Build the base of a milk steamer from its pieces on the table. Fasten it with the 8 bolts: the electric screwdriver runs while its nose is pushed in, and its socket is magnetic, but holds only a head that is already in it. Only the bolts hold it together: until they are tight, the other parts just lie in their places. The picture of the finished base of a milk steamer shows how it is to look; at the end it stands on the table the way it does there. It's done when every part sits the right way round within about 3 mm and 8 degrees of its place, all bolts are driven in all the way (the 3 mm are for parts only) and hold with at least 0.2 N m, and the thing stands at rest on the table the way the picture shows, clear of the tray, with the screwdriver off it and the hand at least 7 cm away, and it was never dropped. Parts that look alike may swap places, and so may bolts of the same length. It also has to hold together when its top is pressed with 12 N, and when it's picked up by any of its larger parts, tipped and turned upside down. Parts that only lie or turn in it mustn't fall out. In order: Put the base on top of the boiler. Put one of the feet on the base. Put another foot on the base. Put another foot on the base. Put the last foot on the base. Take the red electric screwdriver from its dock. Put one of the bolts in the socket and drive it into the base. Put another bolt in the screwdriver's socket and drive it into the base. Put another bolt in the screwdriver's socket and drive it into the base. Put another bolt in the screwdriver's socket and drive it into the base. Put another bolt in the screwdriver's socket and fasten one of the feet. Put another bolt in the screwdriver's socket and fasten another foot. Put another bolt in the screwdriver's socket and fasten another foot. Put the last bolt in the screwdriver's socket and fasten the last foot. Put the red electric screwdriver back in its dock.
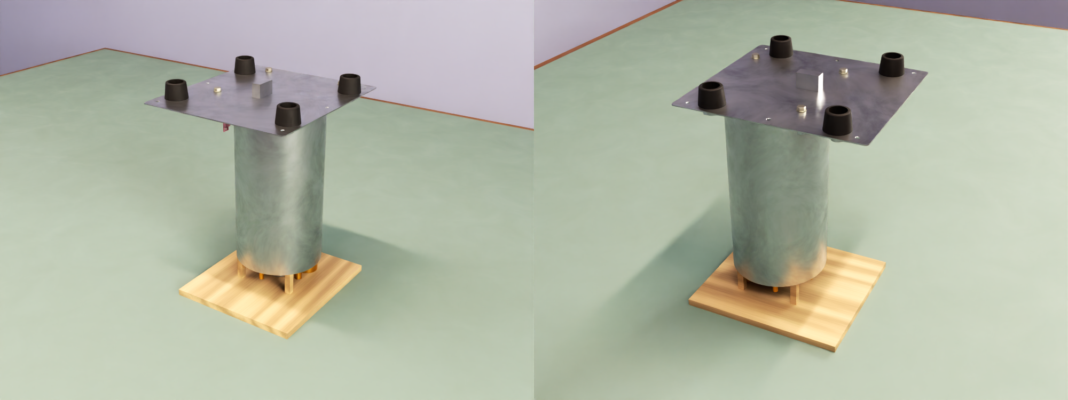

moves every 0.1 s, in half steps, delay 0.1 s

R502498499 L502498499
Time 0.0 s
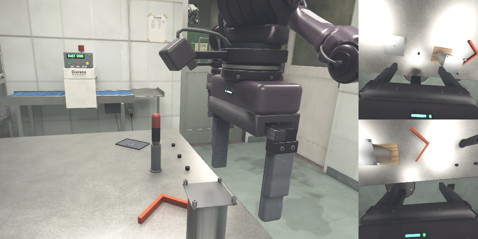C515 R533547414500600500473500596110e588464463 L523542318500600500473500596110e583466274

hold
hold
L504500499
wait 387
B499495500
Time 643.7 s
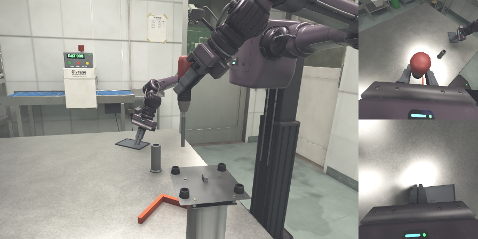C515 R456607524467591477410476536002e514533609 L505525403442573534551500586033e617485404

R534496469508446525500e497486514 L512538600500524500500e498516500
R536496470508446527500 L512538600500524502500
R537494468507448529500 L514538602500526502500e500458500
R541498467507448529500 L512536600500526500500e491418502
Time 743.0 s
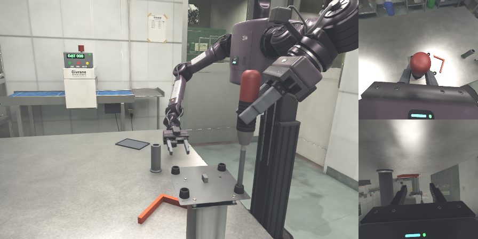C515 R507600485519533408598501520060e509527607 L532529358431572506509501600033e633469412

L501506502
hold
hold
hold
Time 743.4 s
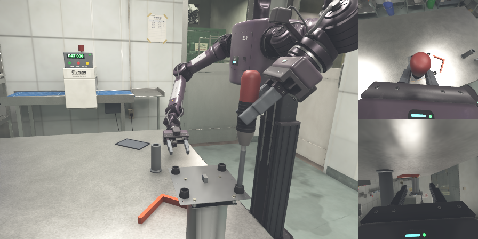C515 R507600485519533408598501520060e509527607 L532530358431572506509500600033e633469412

hold
L503506505
hold
hold
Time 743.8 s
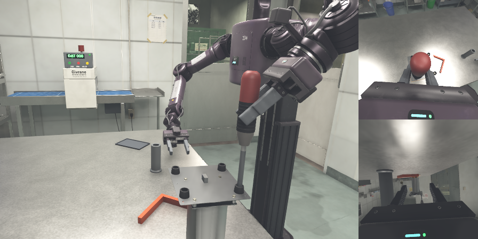C515 R507600485519533408598501520060e509527607 L532530358431572506509501600033e633469412

hold
hold
hold
L501506504
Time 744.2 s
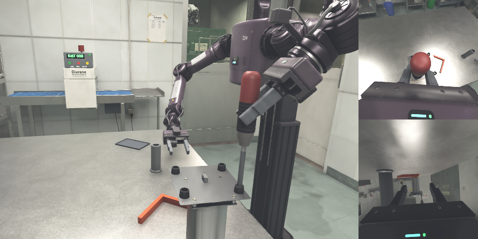C515 R507600485519533408598501520060e509527607 L532530358431572506509501600033e633469412

hold
hold
hold
hold
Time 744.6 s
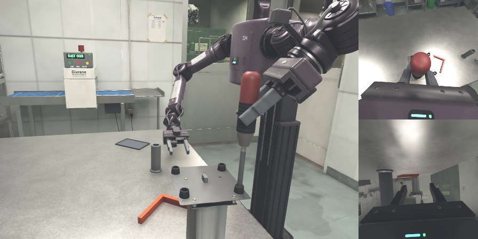C515 R507600485519533408598501520060e509527607 L532530358431572506509501600033e633469412

hold
hold
hold
L501506504
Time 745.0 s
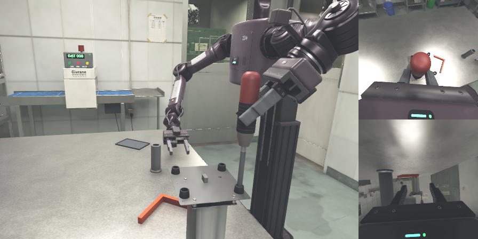C515 R507600485519533408598501520060e509527607 L532530358431572506509501600033e633469412

hold
hold
hold
hold
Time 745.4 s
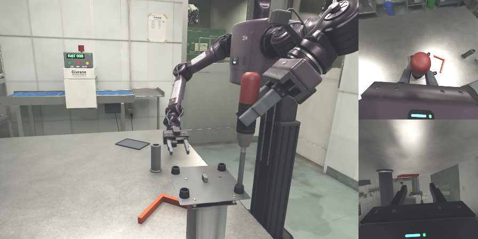C515 R507600485519533408598501520060e509527607 L532530358431572506509501600033e633469412

hold
hold
hold
hold
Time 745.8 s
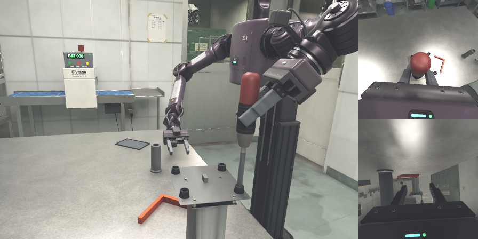C515 R507600485519533408598501520060e509527607 L532530358431572506509501600033e633469412

hold
hold
hold
hold
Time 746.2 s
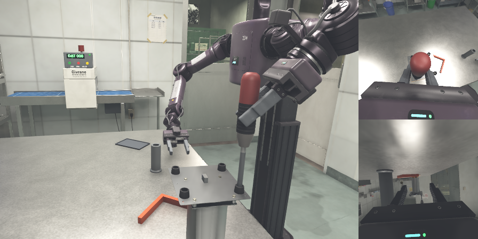C515 R507600485519533408598501520060e509527607 L532530358431572506509501600033e633469412

hold
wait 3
Le496524493
hold
hold
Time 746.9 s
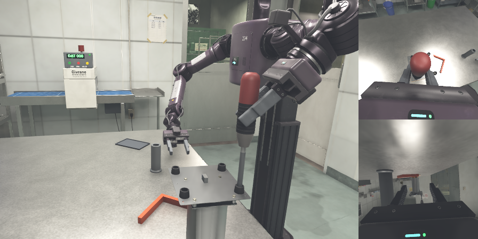C515 R507600485519533408598501520060e509527607 L532530358432573506509501600033e633471412

hold
hold
hold
hold
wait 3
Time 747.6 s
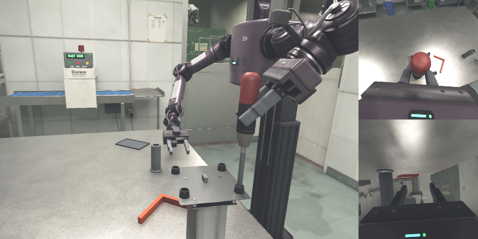C515 R507600485519533408598501520060e509527607 L532530358431572506509501600033e633472411

hold
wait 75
L501500504
L501496504
L501494504
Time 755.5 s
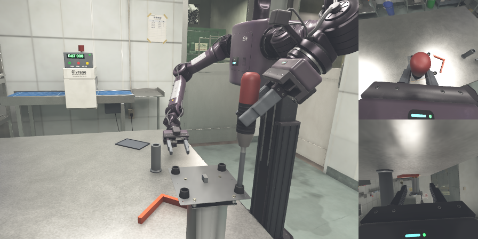C515 R507600485519533408598501520060e509527607 L532530358431573506509501600033e633472411

L501490504
L501484504
L503474505
L502466509
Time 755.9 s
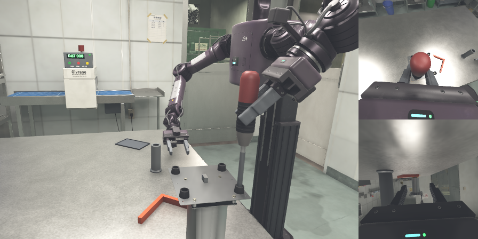C515 R507600485519533408598501520060e509527607 L532529358432573506509500600033e633471411

L495466521
L486466540500504500500
L476472564500506500500
L469480585500508500500
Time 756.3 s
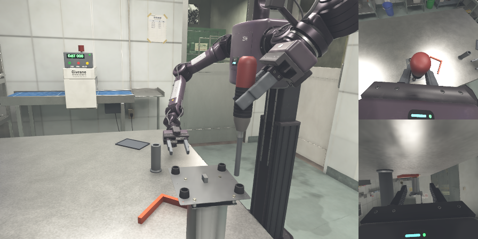C515 R507600485519533408598501520060e509527607 L530523362432573507511500599033e634470412

L463486598500508502500
L461486602500510502500
L459488599500510500500
L460492595502510500500
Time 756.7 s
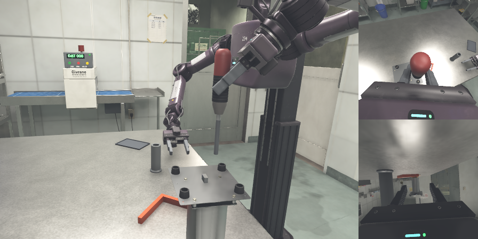C515 R507600485519533408598501520060e509527607 L522520382432573511517500599033e636470413

L460500595502510500500
L462510596500508500500
L462516596500508500500
L460518595500510502500
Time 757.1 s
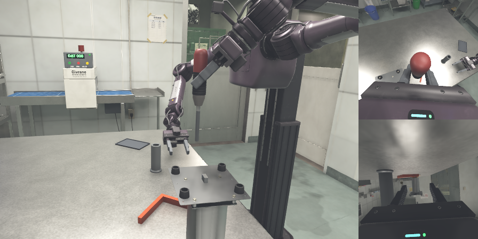C515 R507600485519533408598501520060e509527607 L513521402434573516523500597033e633474411

L461520593500510502500
L462520596500510500500
L464522596500510500500
L463522598500508500500
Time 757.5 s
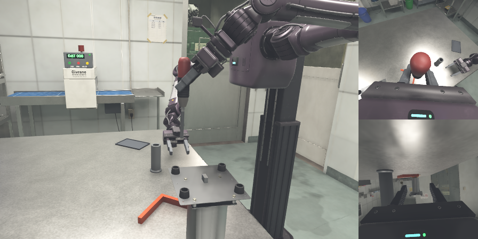C515 R507600485519533408598501520060e509527607 L503526423435573521530500595033e624481406

L463520598500508500500
L463518598500510502500
L462518598501510502500e410562498
Re499500496 L462522598502508500500
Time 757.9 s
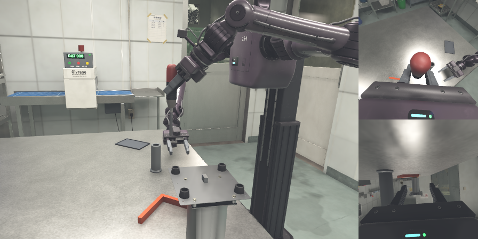C515 R507600485519533408598501520060e509527607 L495531444436573525537500593033e608496402

L460522597500510500500e401556517
L460524595500510500500
L466528586500508500500
L472528571500506502500
